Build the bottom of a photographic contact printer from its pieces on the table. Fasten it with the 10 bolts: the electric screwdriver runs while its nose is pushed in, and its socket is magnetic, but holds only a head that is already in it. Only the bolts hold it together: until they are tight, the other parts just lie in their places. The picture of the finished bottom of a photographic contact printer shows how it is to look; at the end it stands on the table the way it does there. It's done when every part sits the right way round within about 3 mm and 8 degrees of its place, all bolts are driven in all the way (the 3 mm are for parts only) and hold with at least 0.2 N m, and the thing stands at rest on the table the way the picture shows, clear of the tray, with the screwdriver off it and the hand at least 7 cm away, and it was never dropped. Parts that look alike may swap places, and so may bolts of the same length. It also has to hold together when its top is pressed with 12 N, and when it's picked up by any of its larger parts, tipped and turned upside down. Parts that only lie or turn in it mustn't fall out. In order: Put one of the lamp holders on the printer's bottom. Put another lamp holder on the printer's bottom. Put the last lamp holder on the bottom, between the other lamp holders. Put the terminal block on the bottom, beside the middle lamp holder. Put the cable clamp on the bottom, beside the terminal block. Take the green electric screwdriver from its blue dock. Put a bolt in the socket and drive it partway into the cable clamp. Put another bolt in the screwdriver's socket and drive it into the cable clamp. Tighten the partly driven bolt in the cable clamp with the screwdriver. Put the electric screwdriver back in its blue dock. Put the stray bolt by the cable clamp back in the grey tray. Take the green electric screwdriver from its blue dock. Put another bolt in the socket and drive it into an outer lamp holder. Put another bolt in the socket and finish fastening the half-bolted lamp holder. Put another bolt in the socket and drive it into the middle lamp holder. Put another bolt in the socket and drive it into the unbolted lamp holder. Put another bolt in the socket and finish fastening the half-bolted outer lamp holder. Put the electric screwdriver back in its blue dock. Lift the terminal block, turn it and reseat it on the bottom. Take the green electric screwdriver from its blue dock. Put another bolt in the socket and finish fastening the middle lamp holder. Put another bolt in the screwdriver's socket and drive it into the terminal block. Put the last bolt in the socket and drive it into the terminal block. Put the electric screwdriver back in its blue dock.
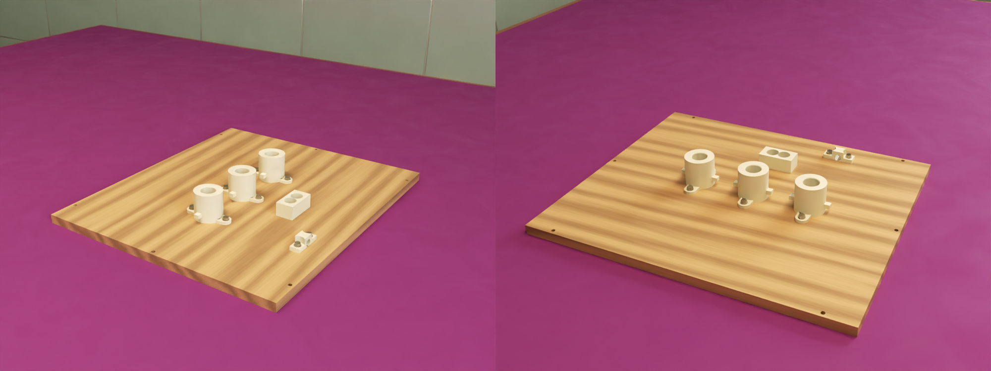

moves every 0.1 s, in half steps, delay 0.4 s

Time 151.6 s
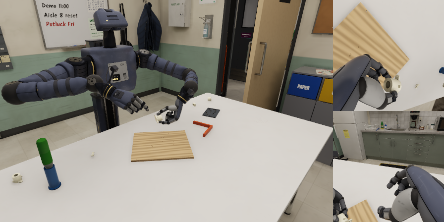C523 R470584451557577528566477429027t515518624i515576625m507544574r490540566l479539560e347565448 L490612484405528489470410533013t515472624i516433625m507455563r490457556l478458551e537582579

R414502464474452532500 L516524514496530445500
R408512467478446527500 L521526510496530445500
R415516474482448521500 L522528504496528444500
R425518481485452515500 L525530501495526442500
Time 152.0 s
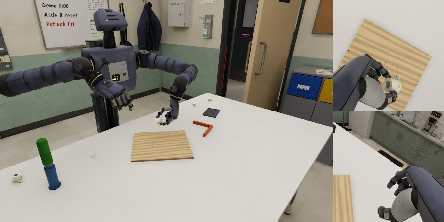C523 R453579440525596513586484451027t515518624i515576625m507544574r490540566l479539560e343557449 L491618489423563510447428544013t515472624i516433625m507455563r490457556l478458551e538573574

R443518487489462510500 L528532497494524440500e490476472
R461514491495474507500 L529532496492522441500t502490497
R480508497497486504500 L526534493491518444500
R493504499499494503500 L525538492492516450500
